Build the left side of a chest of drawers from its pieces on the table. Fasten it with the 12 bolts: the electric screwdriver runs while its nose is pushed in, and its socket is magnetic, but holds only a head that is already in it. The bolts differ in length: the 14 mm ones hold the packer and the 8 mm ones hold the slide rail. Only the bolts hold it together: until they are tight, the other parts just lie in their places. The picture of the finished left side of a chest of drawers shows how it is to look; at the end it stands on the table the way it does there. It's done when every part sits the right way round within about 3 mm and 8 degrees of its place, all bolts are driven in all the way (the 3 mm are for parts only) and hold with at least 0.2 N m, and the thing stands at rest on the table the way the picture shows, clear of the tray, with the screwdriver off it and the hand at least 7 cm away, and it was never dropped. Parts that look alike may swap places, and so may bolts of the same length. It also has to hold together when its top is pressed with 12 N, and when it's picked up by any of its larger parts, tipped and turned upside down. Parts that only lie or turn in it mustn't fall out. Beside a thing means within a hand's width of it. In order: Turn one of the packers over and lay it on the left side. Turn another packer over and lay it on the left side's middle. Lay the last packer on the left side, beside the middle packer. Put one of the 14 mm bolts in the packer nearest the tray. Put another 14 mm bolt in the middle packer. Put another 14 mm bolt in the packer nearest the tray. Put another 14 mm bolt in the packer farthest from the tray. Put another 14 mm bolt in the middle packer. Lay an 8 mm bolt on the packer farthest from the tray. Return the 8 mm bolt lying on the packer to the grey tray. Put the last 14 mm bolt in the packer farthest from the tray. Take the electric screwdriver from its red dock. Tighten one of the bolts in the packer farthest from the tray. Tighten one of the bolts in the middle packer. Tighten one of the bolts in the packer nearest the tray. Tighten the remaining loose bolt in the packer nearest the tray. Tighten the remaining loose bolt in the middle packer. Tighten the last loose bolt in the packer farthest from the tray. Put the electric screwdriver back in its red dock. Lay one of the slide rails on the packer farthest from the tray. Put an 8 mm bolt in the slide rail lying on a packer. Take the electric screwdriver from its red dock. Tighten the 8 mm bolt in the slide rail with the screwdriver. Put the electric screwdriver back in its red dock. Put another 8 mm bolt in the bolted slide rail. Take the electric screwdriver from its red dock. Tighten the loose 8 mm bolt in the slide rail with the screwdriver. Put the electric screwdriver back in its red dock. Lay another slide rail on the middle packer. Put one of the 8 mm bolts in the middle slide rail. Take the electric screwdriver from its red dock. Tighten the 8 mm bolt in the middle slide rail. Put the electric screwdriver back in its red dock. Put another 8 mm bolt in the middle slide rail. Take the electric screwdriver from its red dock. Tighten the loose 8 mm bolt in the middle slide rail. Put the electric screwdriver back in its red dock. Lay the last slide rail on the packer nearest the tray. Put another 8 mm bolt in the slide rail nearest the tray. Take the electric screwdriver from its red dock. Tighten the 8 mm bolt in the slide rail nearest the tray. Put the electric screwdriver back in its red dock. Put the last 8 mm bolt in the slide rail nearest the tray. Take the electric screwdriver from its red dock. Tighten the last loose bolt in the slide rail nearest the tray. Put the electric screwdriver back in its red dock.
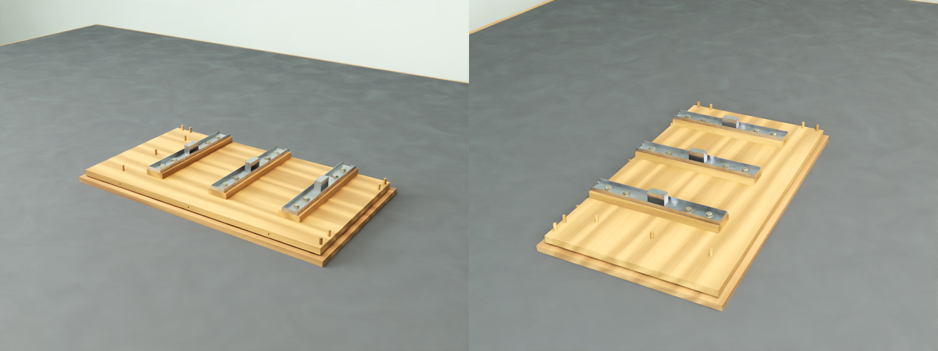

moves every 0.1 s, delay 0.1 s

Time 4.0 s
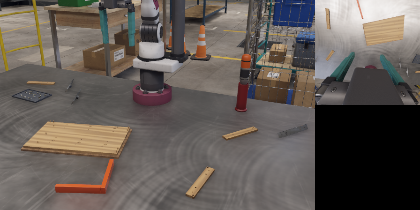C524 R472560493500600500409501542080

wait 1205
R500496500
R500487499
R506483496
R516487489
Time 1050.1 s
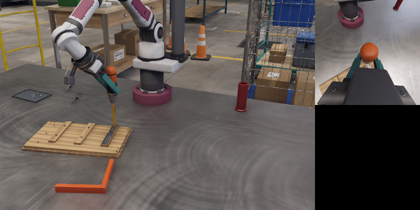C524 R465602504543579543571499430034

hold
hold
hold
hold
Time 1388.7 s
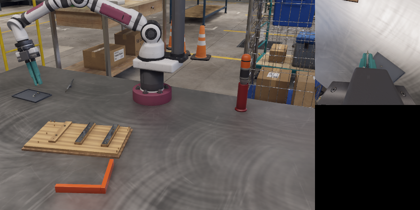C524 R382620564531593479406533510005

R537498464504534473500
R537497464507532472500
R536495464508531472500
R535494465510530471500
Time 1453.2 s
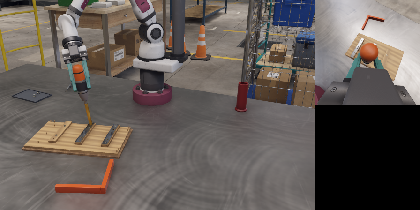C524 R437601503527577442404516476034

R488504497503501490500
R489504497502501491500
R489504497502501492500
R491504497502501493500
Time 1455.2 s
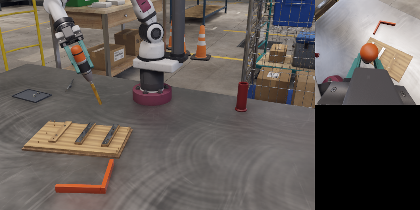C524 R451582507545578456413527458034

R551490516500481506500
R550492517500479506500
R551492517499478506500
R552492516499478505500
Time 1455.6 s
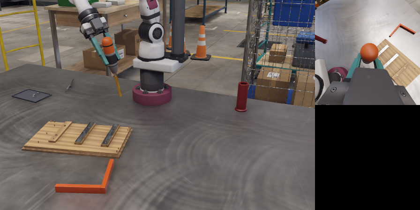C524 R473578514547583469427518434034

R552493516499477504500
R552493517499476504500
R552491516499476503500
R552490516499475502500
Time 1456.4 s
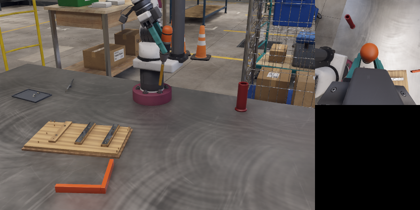C524 R518573527548588502486510401034

R551490515499476497500
R551489517500476496500
R551489517500477495500
R551490517500478495500
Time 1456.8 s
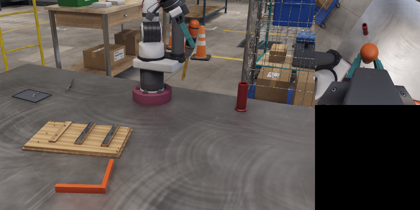C524 R537569533547587516518509402034

R550491516500479494500
R550491516500479494500
R551493516500480493500
R552496516500482493500
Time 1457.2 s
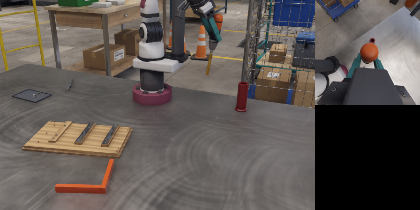C524 R559566540544584531548507413034

R554500515501484493500
R552505514501485493500
R542514510500487493500
R528520507500491494500
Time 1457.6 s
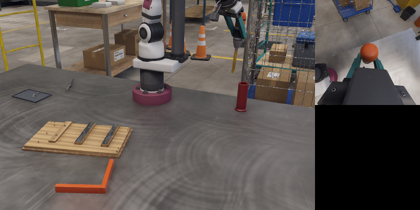C524 R581568547542581542568503427034

R514518504500495497500
R504513502500498499500
R500508500
R499505500
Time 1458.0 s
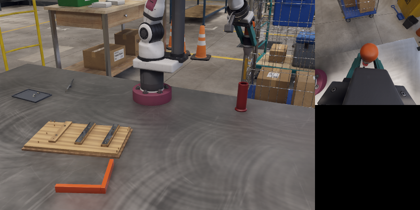C524 R586575548542579545573500432034

hold
hold
hold
hold
hold
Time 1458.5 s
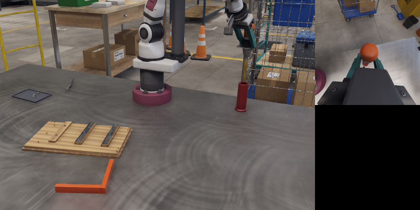C524 R586576548542579545573500432034

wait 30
R500500500
R499502500
R499504499
R499504499
R500506500
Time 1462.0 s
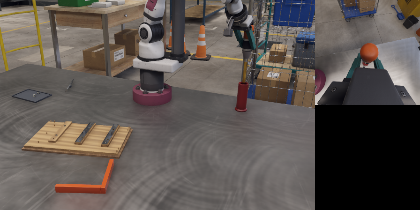C524 R586578548542579545573500432034

R500509500
R500515501
R500521501
R500525500
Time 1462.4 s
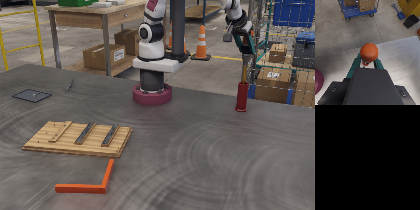C524 R586586549542579545573500432034

R499528499
R499529499
R500528500
R500524500499500501500
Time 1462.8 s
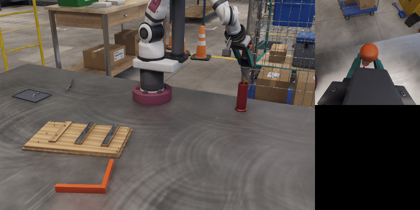C524 R586597548542579545573500432034

R500518500
R500513500
R499509500
R499506501
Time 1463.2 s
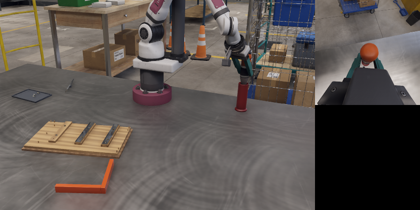C524 R586604549541579545573500432034

R499504501
hold
R499501500
hold
hold
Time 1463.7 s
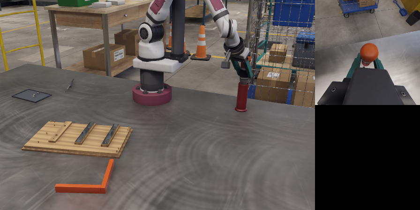C524 R586605549542579545573500432034

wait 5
R499501500500500501516
hold
hold
hold
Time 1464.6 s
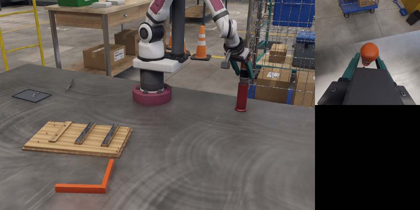C524 R586605549541579545573500432050

hold
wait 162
R500499500
R498496499
R495492496
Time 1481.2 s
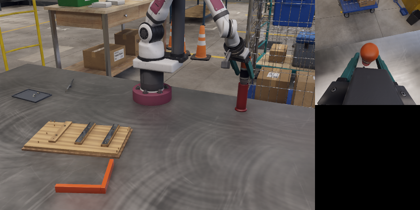C524 R585604548541579545573500432050

R493487492
R491483490
R489479489
R487475487
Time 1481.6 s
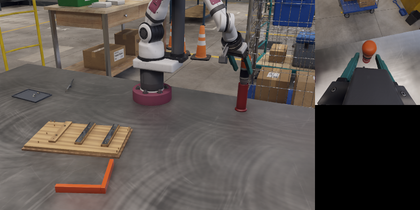C524 R582597545542579544573500432050

R486473485
R486470486501501501500
R485465490503507505500
R478467493506513509460
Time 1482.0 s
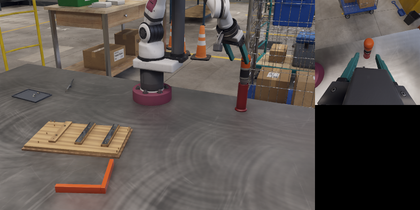C524 R574582539541580543568505426050

R465481490508519512500
R455496487510523514500
R450504485511526516500
R449507485512528518500
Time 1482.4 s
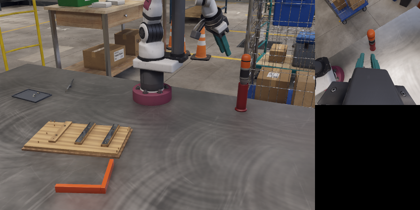C524 R557579534541582541540524412010

R449510486512529519500
R448511486512531519500
R448510486512533519500
R449510486512534520500
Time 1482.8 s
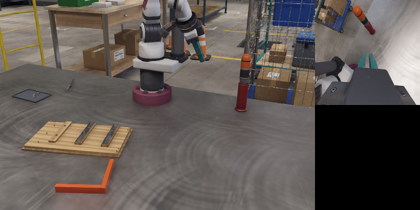C524 R535583527538584538488545411010

R449511487512535520500
R450511488512536520500
R450510489512537520500
R451510490511537519500
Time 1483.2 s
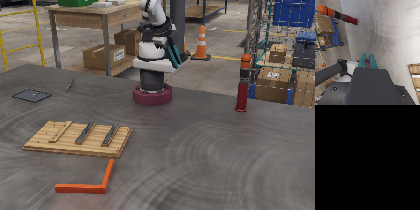C524 R511588521534588534429547448010

R451511491511538519500
R451511493511538519500
R452511495510538518500
R454511497509538517500
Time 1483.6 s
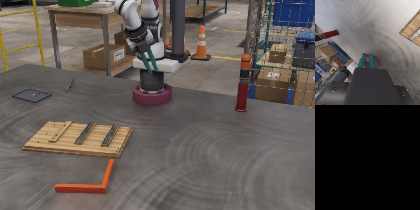C524 R493592519530590530406533496010

R454512500509539517500
R454512504509540517500
R454511507509540516500
R455510509508540515500
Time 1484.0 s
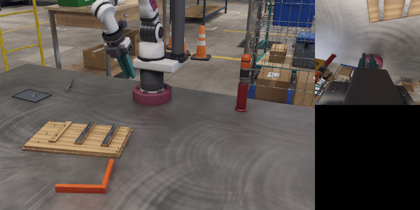C524 R473597520527593526416509554010

R456510511507540515500
R457510513507540515500
R459509515507540514500
R459508517507541514500
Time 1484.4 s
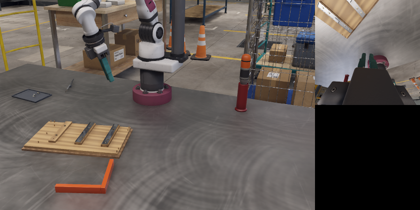C524 R453601527522595521469487594010

R460507520507541513500
R461506522506541513500
R462508525505541513500
R461509526505542512500
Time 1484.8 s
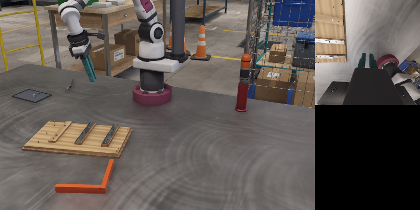C524 R436604537517597517532479592010

R461508524505542511500
R460507523504542511500
R460508524503542510500
R461509526503542510500
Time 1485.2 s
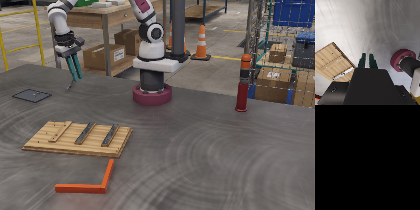C524 R421607546514598512578481560010

R461509527503542509500
R459509528503542509500
R457509528502542508500
R456509528502542508500
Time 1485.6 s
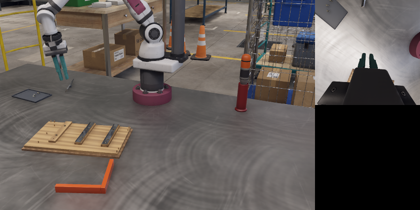C524 R402611559509599508599491493010

R456510527501542508500
R456510527501540507500
R455510528501539506500
R455512528500537506500
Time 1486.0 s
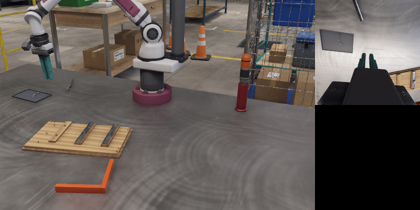C524 R386614570506600505583498444010

R456515529499536506500
R457518529499534505500
R459521528500532504500
R465525525500528504500
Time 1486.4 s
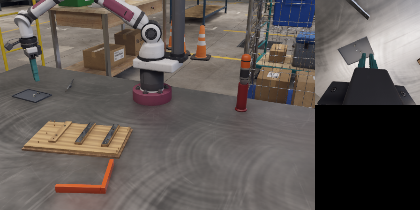C524 R366623583503600501541500409010

R475531517499522504500
R484533509499515503500
R492526503500507502500
R497517500
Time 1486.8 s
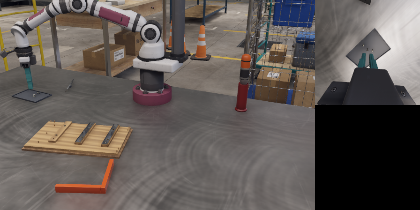C524 R361634587501600500523500403010

R498510499
R499505500
hold
R500501500
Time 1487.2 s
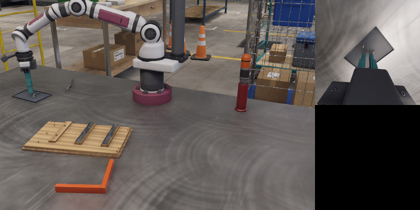C524 R360637587500600500523500403010

hold
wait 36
R499500499500497500500
R498501498500492500500
R497501497500489500500
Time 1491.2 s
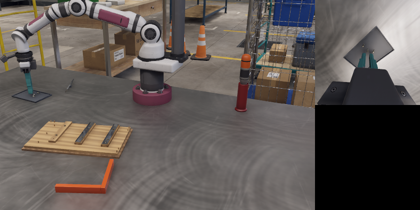C524 R360637586500600500531500405010

R496501497500489500500
R496500497500490500500
R496500498500493501500
R498501499500496500500
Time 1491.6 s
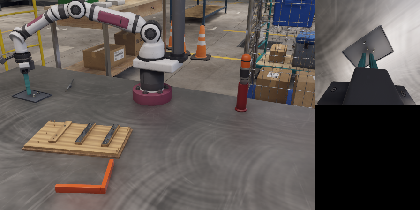C524 R358637585500600500542501409010

hold
R500502500
R500503500
R500503500
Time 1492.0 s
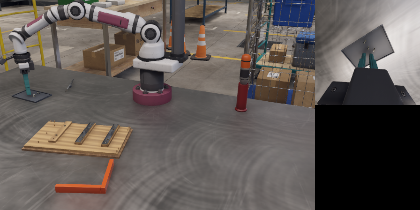C524 R358638585500600500543500410010

R500503500
R500503500
R499502500
R499502500
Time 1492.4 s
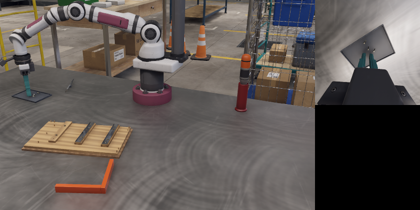C524 R358639585500600500543500410010

R500502500
R502501500
R505500501
R505500502
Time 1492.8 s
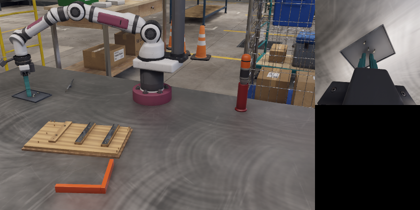C524 R359639585500600500543500410010

R504500503
R504500503
R503500502
R502500501
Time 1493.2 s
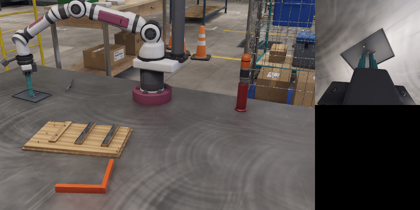C524 R360640586500600500543500410010

R502500501
hold
hold
hold
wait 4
